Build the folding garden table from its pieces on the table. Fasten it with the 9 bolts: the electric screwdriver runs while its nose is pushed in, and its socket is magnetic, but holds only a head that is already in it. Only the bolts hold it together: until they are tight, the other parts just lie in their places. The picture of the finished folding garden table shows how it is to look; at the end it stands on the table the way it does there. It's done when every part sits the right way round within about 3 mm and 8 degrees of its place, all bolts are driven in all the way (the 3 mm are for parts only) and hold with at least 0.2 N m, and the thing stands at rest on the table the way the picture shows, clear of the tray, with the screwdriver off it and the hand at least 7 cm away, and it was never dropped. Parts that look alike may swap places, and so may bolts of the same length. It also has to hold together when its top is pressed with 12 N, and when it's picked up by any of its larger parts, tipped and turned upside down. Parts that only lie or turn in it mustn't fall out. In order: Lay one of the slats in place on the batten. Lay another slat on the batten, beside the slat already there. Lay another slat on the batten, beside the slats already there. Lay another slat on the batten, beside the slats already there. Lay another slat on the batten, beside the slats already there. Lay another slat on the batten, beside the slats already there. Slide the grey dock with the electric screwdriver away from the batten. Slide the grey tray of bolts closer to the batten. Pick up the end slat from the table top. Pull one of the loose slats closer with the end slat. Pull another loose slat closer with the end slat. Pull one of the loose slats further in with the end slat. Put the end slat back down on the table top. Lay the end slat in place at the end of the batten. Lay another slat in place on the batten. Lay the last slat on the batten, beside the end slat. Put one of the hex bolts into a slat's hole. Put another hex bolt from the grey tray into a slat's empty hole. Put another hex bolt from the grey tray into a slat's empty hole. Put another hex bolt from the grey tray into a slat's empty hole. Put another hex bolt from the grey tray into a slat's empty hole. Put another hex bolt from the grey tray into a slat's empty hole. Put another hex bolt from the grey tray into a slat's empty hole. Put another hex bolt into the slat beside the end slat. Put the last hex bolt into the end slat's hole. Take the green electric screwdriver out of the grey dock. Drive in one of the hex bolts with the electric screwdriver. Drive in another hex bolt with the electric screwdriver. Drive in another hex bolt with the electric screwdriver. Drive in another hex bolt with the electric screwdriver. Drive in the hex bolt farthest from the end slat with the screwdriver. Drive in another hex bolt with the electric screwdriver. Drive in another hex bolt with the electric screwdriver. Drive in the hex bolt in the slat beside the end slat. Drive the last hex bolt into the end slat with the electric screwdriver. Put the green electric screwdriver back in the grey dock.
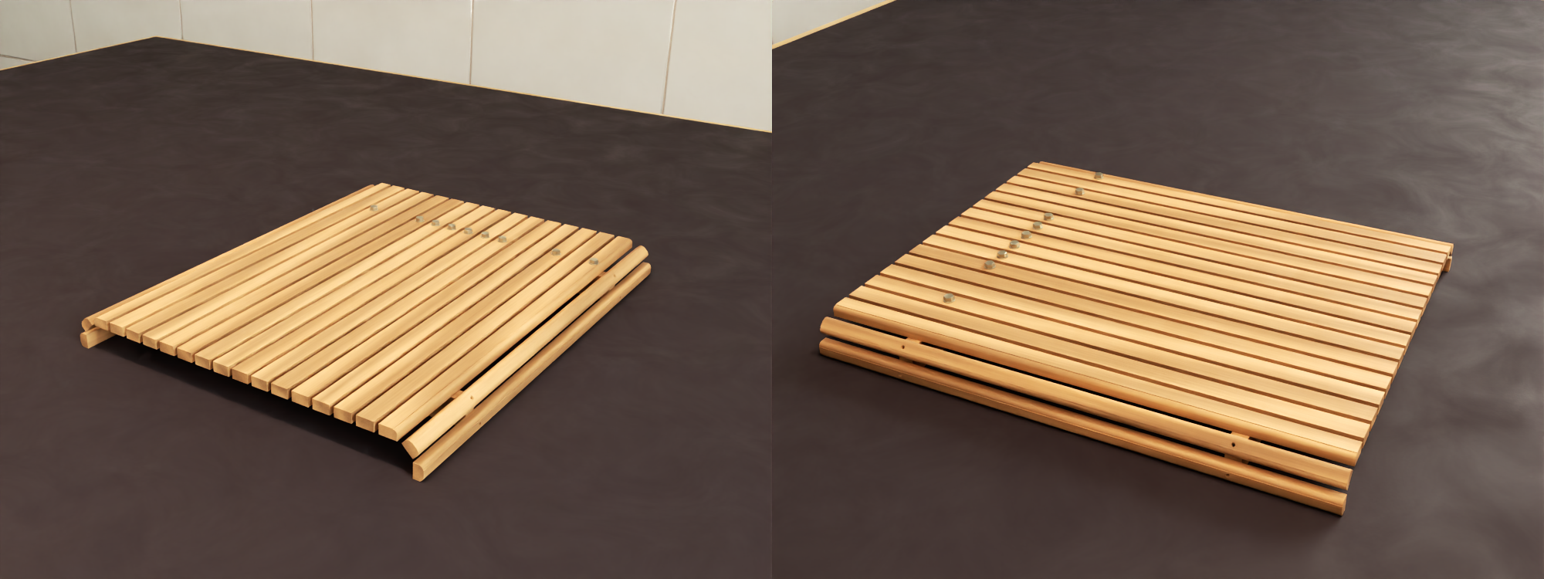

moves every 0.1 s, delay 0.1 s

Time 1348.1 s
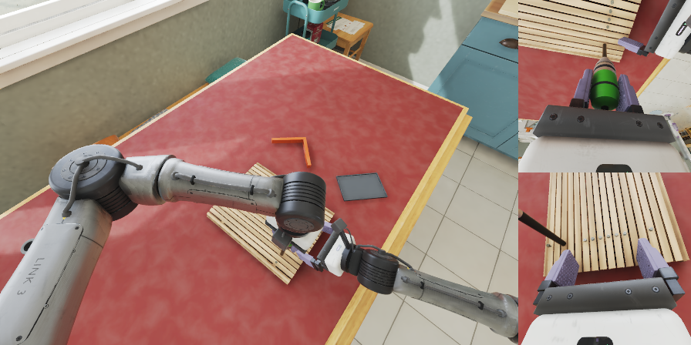C557 R533658296435554553564502577094e633612237 L513625288502600496578496437037e432580297 E500558

hold
hold
hold
hold
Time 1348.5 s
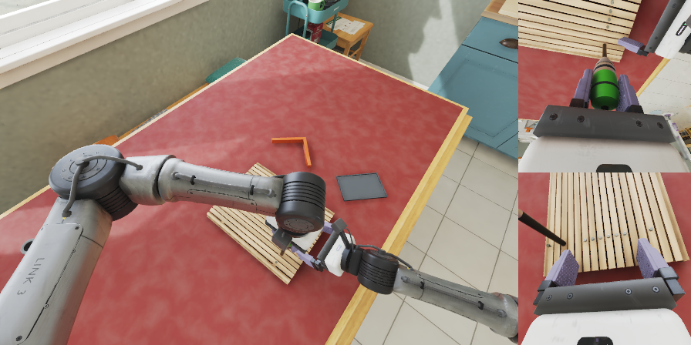C557 R533658296435554553564502577094e633612237 L513625288502600496578496437037e432580297 E500558

hold
hold
hold
hold
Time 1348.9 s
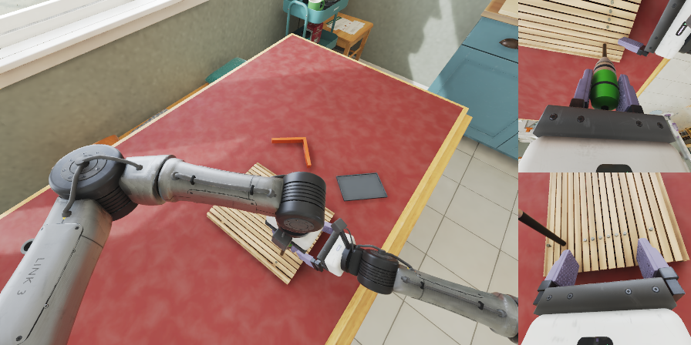C557 R533658296435554553564502577094e633612237 L513625288502600496578496437037e432580297 E500558

hold
hold
hold
hold
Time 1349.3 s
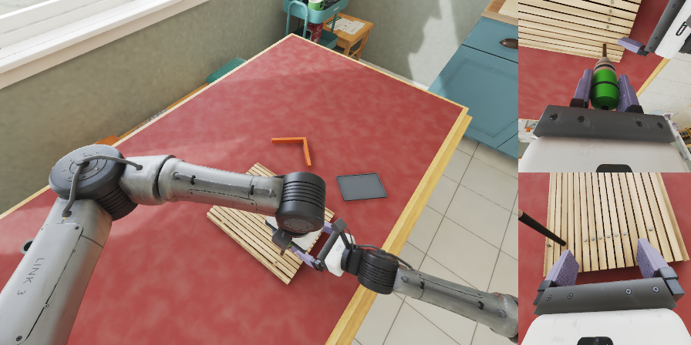C557 R533658296435554553564502577094e633612237 L513625288502600496578496437037e432580297 E500558

hold
hold
hold
hold
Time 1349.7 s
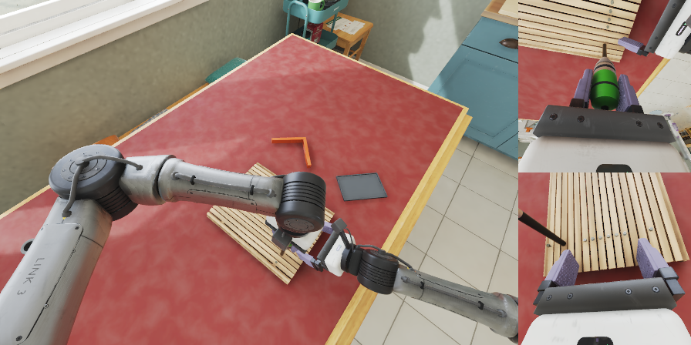C557 R533658296435554553564502577094e633612237 L513625288502600496578496437037e432580297 E500558

hold
hold
hold
hold
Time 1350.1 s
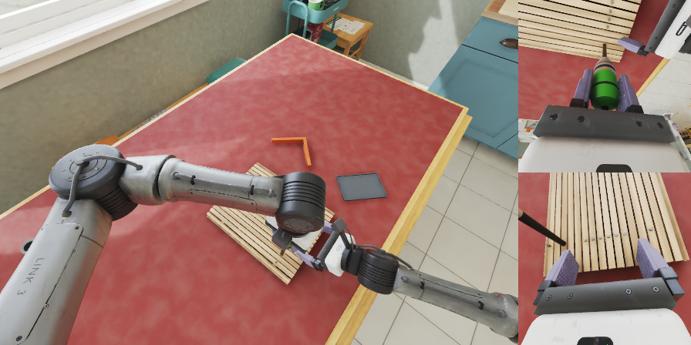C557 R533658296435554553564502577094e633612237 L513625288502600496578496437037e432580297 E500558

hold
hold
hold
hold
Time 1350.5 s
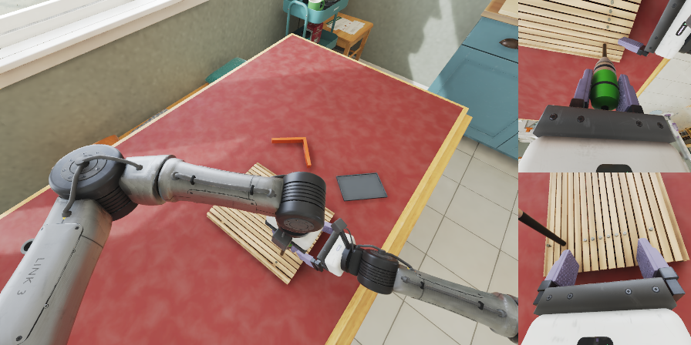C557 R533658296435554553564502577094e633612237 L513625288502600496578496437037e432580297 E500558

hold
hold
hold
hold
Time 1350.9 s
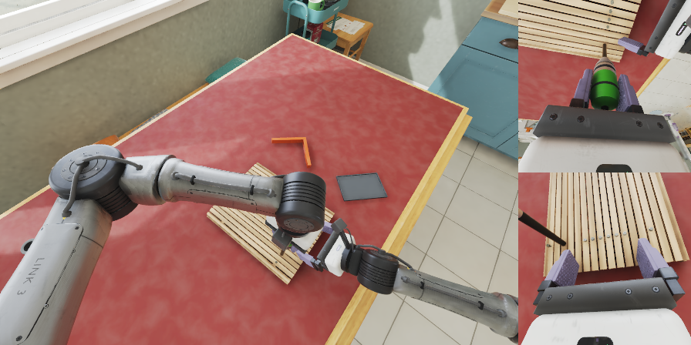C557 R533658296435554553564502577094e633612237 L513625288502600496578496437037e432580297 E500558

hold
hold
hold
hold
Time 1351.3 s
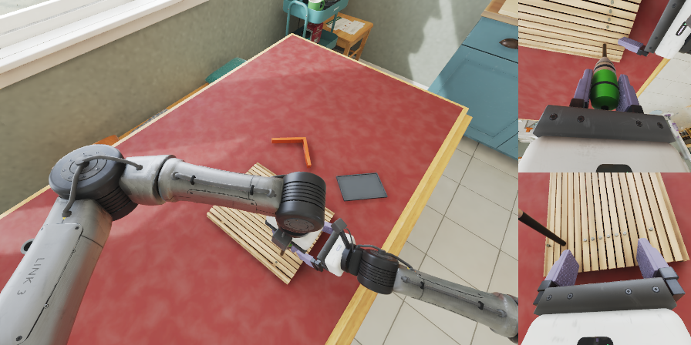C557 R533658296435554553564502577094e633612237 L513625288502600496578496437037e432580297 E500558

hold
hold
hold
hold
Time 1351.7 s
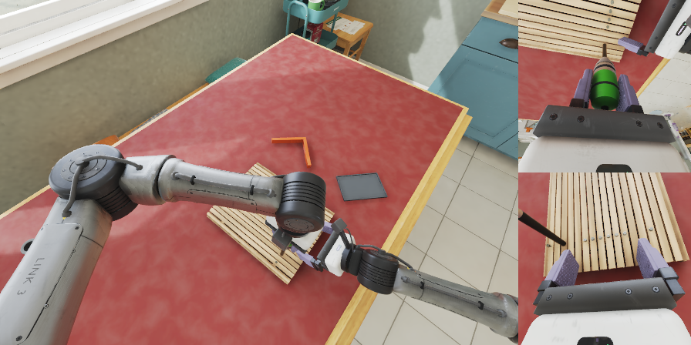C557 R533658296435554553564502577094e633612237 L513625288502600497578496437037e432580297 E500558

hold
hold
hold
hold
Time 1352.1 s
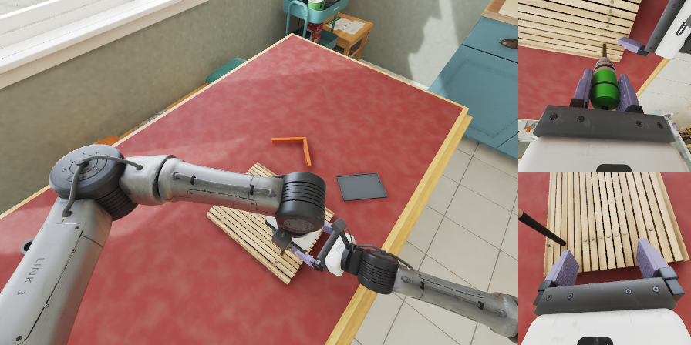C557 R533658296435554553564502577094e633612237 L513625288502600497578496437037e432580297 E500558

hold
hold
L500504499
L500500499
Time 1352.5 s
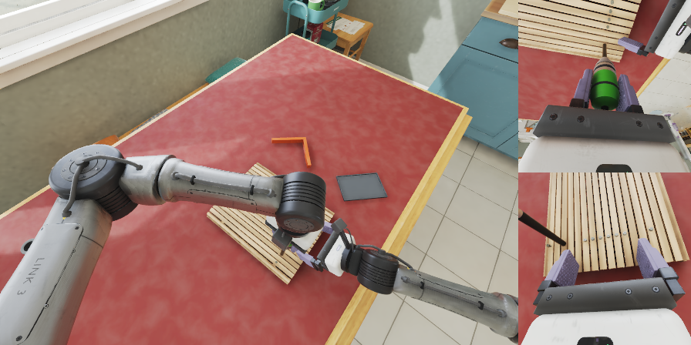C557 R533658296435554553564502577094e633612237 L513625288502600497578496437037e432580297 E500558

L499495499
L496489497
L493484494
L487483489
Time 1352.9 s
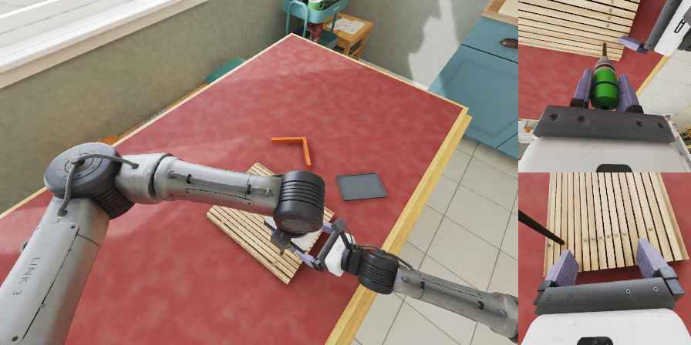C557 R533658296435554553564502577094e633612237 L512622287503600497578496437037e431579297 E500558

L484489487
L489495491
L496498496
hold
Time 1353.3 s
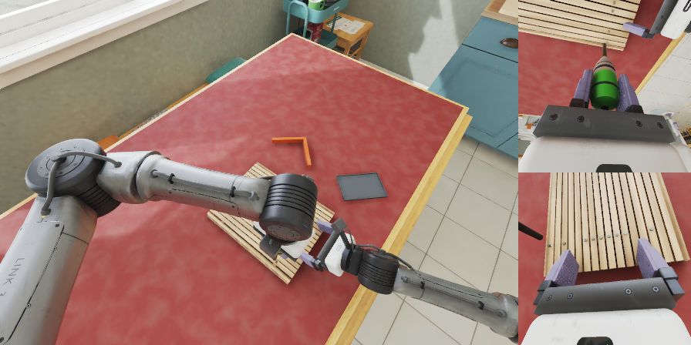C557 R533658296435554553564502577094e634612237 L508618283502600497578496437037e427576296 E500558

hold
hold
hold
hold
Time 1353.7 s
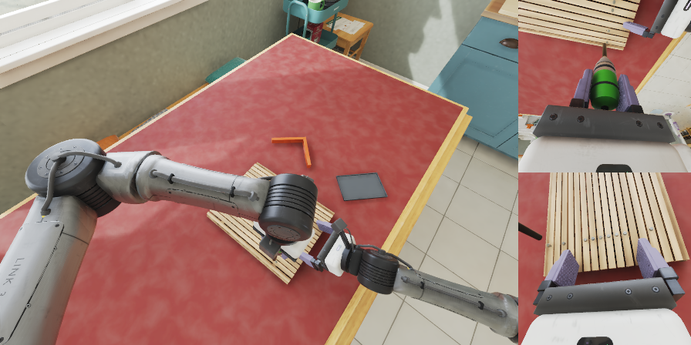C557 R533658296435554553564502577094e633612237 L507618283502600497578496437037e427576296 E500558

hold
hold
L500499500
hold
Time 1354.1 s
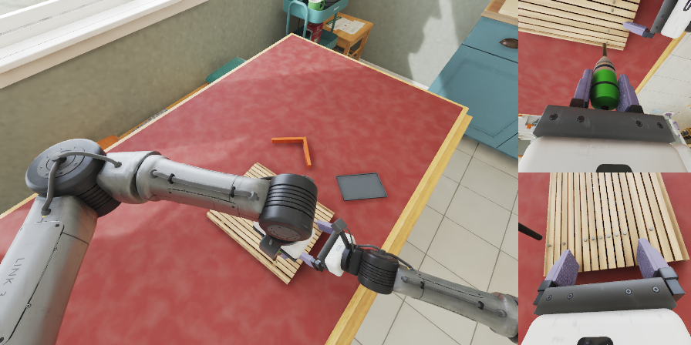C557 R533658296435554553564502577094e633612237 L508618283502600497578496437037e427576296 E500558

hold
hold
hold
hold
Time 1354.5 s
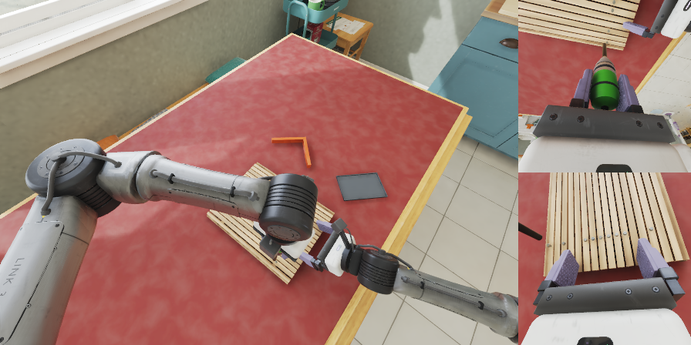C557 R533658296435554553564502577094e633612237 L508618283502600497578496437037e427576296 E500558

hold
hold
hold
hold
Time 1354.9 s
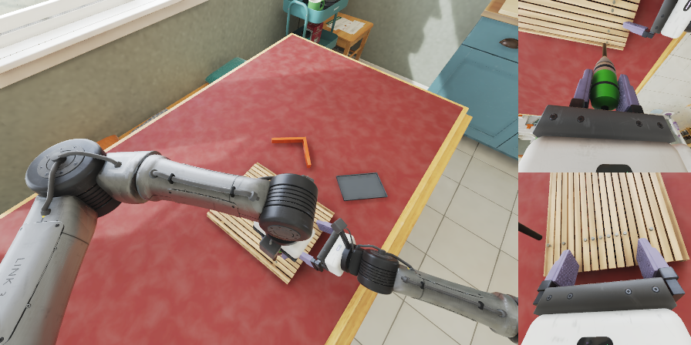C557 R533658296435554553564502577094e633612237 L508618283502600497578496437037e427576296 E500558

hold
hold
L501500500
L503503498
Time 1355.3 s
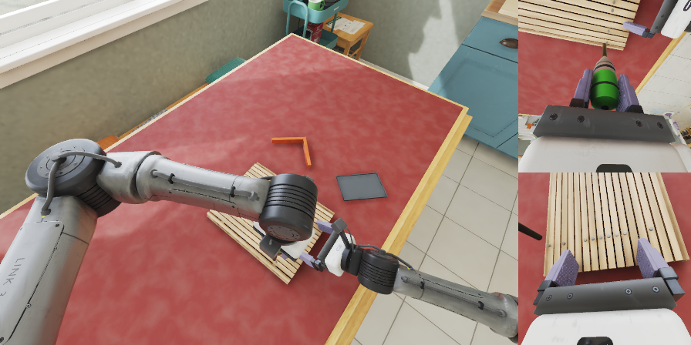C557 R533658296435554553564502577094e633612237 L508618283502600497578496437037e427576296 E500558

L505507497
L504507498
L502505499
L501502500
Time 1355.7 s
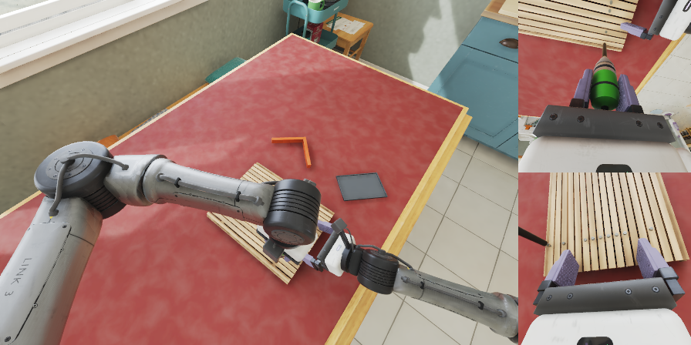C557 R533658296435554553564502577094e633612237 L509621282502600497578496437037e429578297 E500558

hold
L500499500
hold
hold
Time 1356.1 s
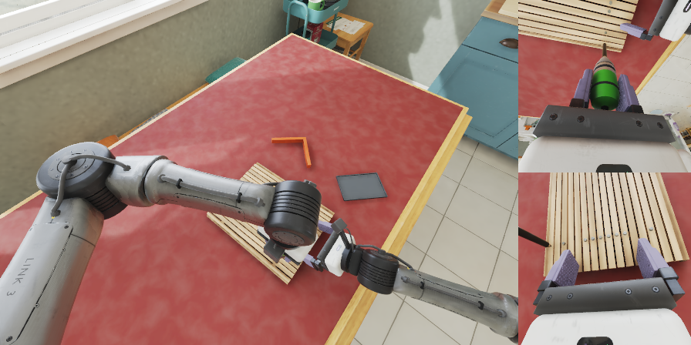C557 R533658296435554553564502577094e633612237 L509621282502600497578496437037e429578296 E500558

hold
hold
hold
hold
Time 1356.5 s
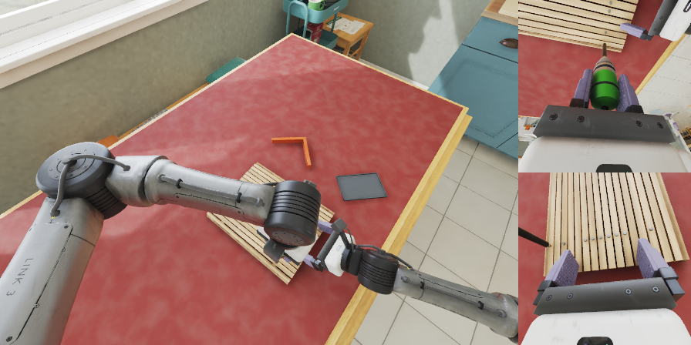C557 R533658296435554553564502577094e633612237 L509621282502600497578496437037e429578296 E500558

hold
hold
hold
hold
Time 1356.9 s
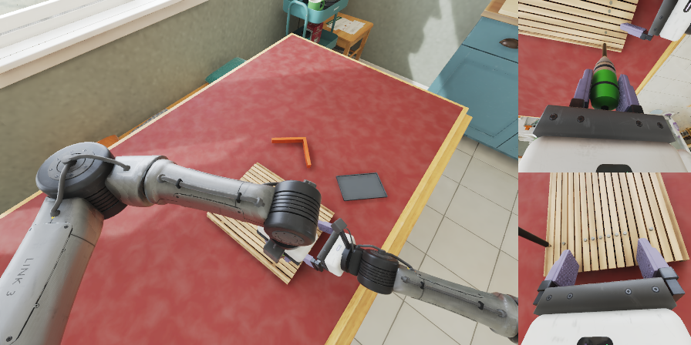C557 R533658296435554553564502577094e633612237 L509621282502600497578496437037e429578296 E500558

hold
hold
hold
L500500500
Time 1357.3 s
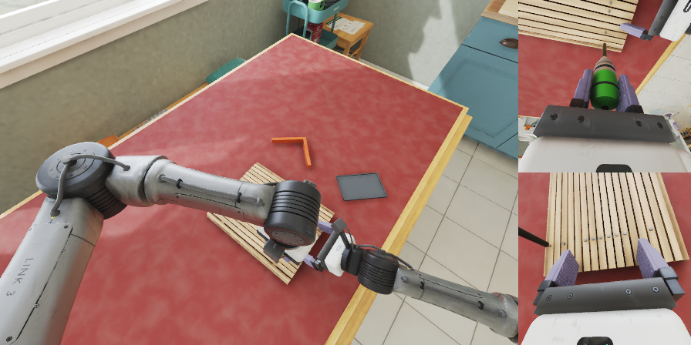C557 R533658296435554553564502577094e633612237 L509621282502600497578496437037e429578296 E500558

L500501500
L500502500
L500502500
L500501500
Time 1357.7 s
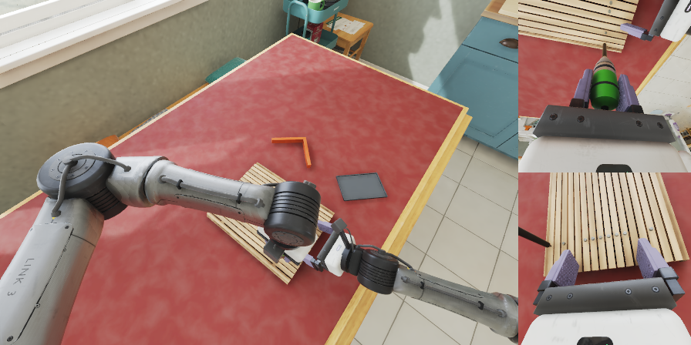C557 R533658296435554553564502577094e633612237 L509622282502600497578496437037e429579296 E500558

L500502500
hold
L499501499
L498501499
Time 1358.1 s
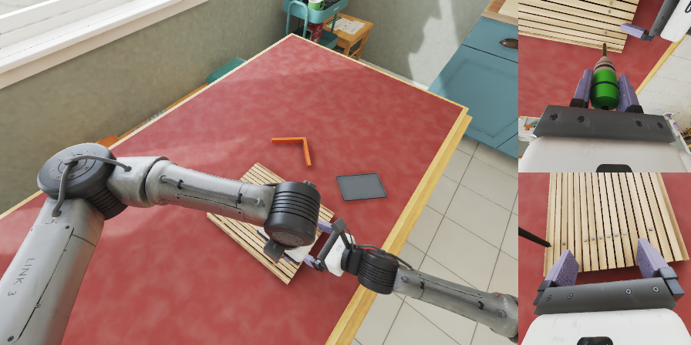C557 R533658296435554553564502577094e633612237 L509622282502600497578496437037e429579296 E500558

L497501500
L497502500e497497500
hold
hold
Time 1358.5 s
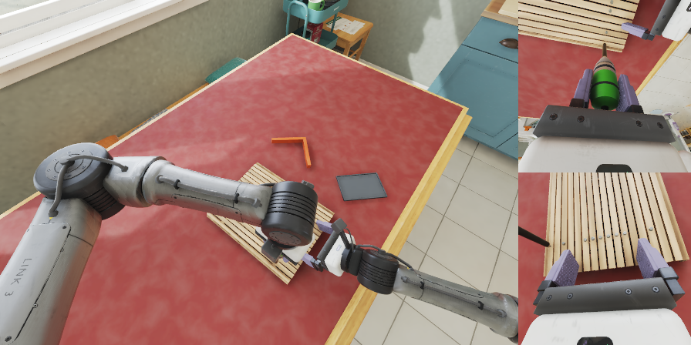C557 R533658296435554553564502577094e633612237 L509622282503600497578496437037e428579296 E500558

L500501500
L501502500
hold
hold
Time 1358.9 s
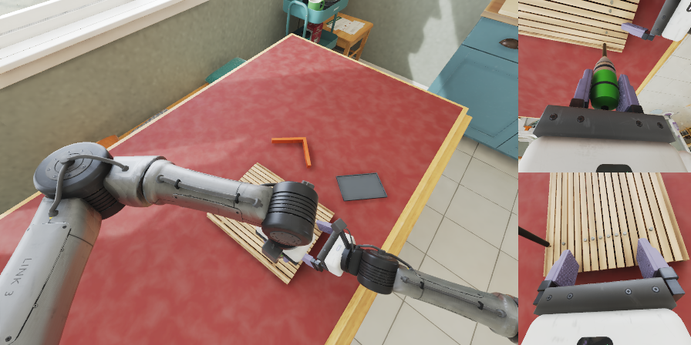C557 R533659296435554553564502577094e633612237 L509623282503600497578496437037e428578296 E500558

hold
hold
hold
hold
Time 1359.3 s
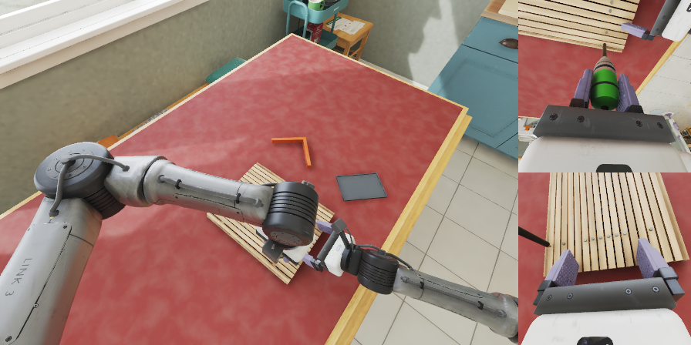C557 R533659296435554553564502577094e633612237 L509623282502600497578496437037e428578296 E500558

hold
hold
hold
hold
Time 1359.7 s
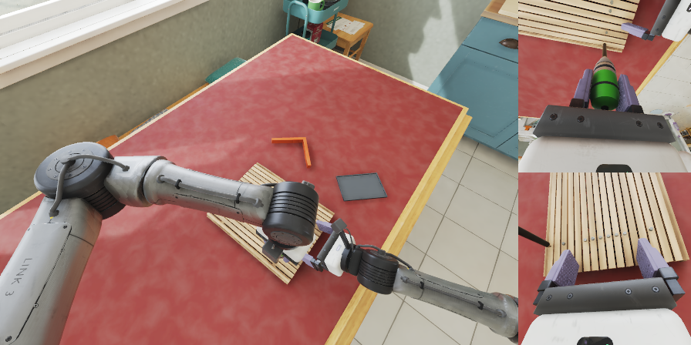C557 R533659296435554553564502577094e633612237 L509623282502600497578496437037e428578296 E500558

hold
hold
hold
hold
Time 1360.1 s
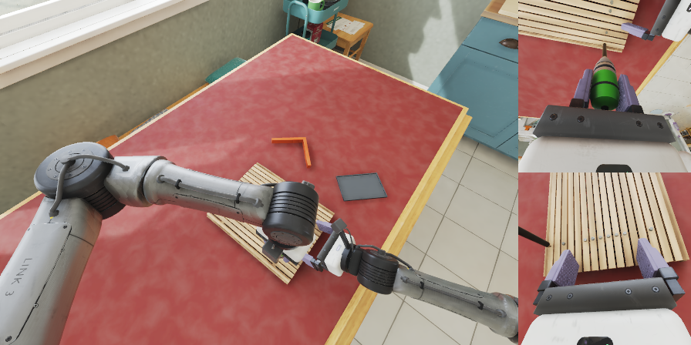C557 R533659296435554553564502577094e633612237 L509623282503600497578496437037e428578296 E500558

hold
hold
hold
L500501499500503500500
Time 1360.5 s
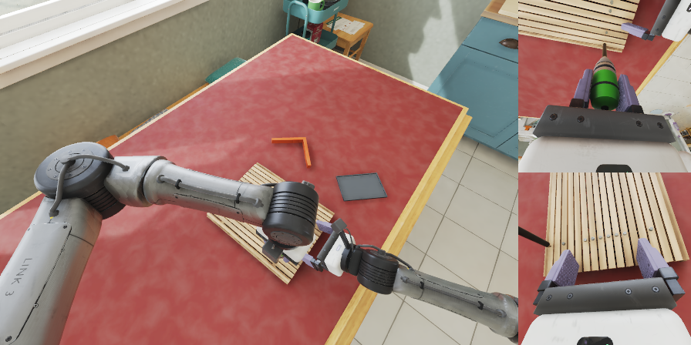C557 R533659296435554553564502577094e633612237 L509623282503600497578496437037e428578296 E500558

L499501500501511500500
L499501500501518500500
L499501500500522500500
L499501500500523501500
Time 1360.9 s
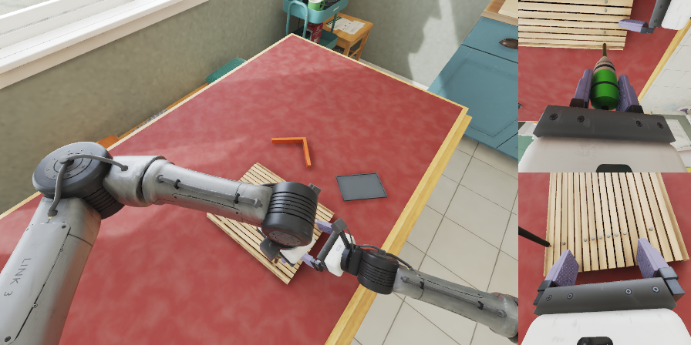C557 R533659296435554553564502577094e633612237 L509623282503600496565496424037e428578296 E500558

L499501500501524501500
L499501500501520501500
L499501500501511501500
hold
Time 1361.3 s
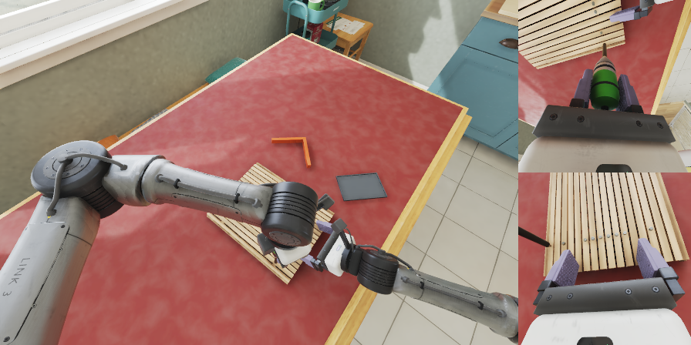C557 R533659296435554553564502577094e633612237 L509622282502600496540496408037e428577296 E500558

L498502500500499501500
L499502500500494501500
L499502500501486501500
L500501500501480501500
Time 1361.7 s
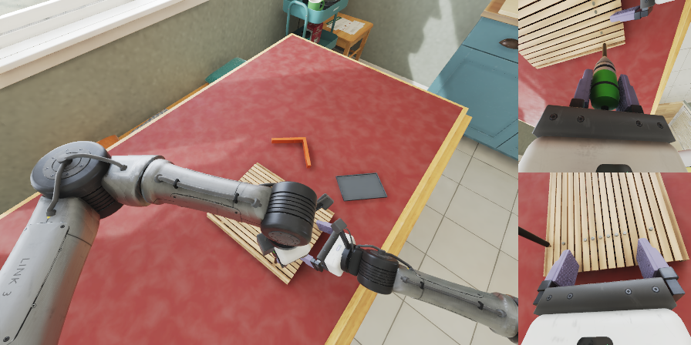C557 R533659296435554553564502577094e633612237 L508623282502600496544495410037e428578296 E500558

L500501500500476501500
L500501500500476501500
L501502500501479501500
L500502500501484501500
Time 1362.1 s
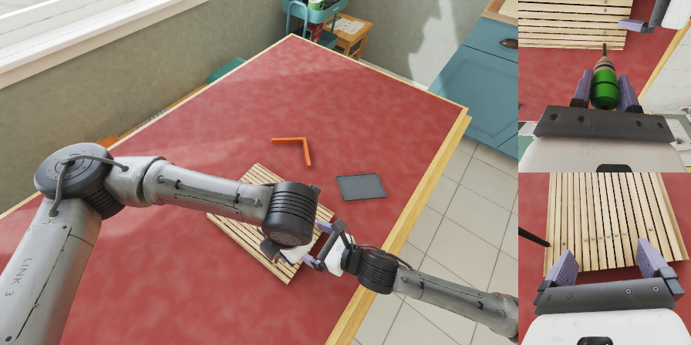C557 R533659296435554553564502577094e633612237 L509623282503600496571496429037e428579296 E500558

hold
L499501500500497500500
hold
hold
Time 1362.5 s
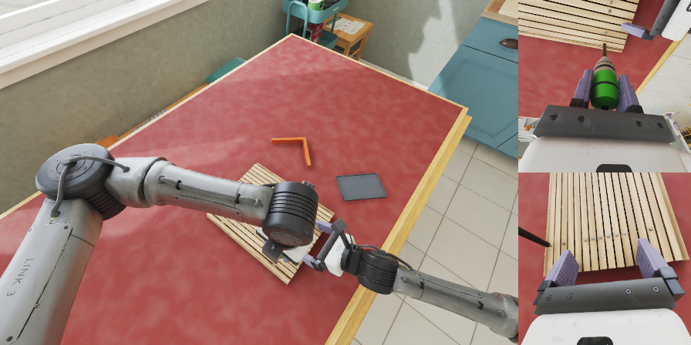C557 R533659296435554553564502577094e633612237 L509623282503600497578496437037e428579296 E500558

hold
hold
hold
hold
